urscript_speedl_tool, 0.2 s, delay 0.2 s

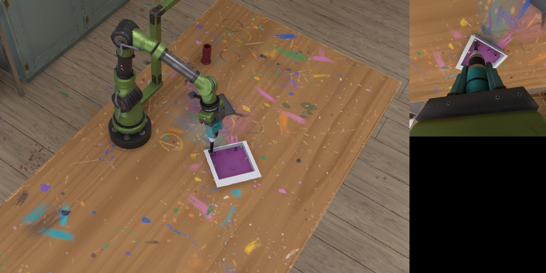R 127 1469 1091, 20 97 -12, 53 -1 85, 39. Camera 1657, 5 81 59, 100 -6 0

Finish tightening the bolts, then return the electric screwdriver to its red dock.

speedl(in_tool([0.016, -0.003, 0.024, 0.00, 0.00, 0.00]), a=5)
rq_move(176)
